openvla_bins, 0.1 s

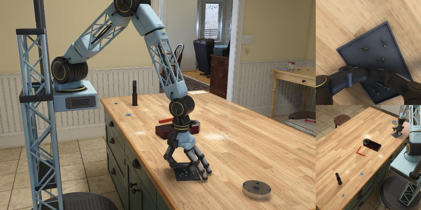R 97 272 1248, 0 96 27, 89 12 -44, 0, tips 0 -12 158, 30 114 165, 0 10 160, -30 116 164. Camera 1362, 0 -96 -26

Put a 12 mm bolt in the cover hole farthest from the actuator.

128 127 128 128 128 128 0 128 128 128 128 128 129 128 128 128 128 127 129
